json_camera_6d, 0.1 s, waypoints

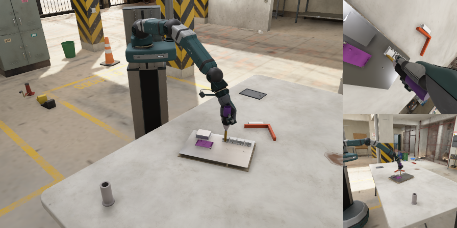R 254 52 1290, -9 86 -50, 74 39 54, 0, tips 72 92 78, 22 49 84, 5 41 72. Base. Camera 815, -4 -88 -48
{"arm": {"position": [0.254, 0.052, 1.290], "rotation": [-0.663, 0.324, 0.675, 0.744, 0.388, 0.544], "gripper": 0.000, "thumb": [0.072, 0.092, 0.078], "index": [0.022, 0.049, 0.084], "middle": [0.005, 0.041, 0.072]}, "base": [0.000, 0.000, 0.000]}

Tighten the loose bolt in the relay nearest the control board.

{"arm": {"position": [0.254, 0.048, 1.289], "rotation": [-0.666, 0.329, 0.669, 0.742, 0.386, 0.549], "gripper": 0.000, "thumb": [0.064, 0.096, 0.080], "index": [0.022, 0.047, 0.078], "middle": [0.005, 0.043, 0.066]}, "base": [0.000, 0.000, 0.000]}
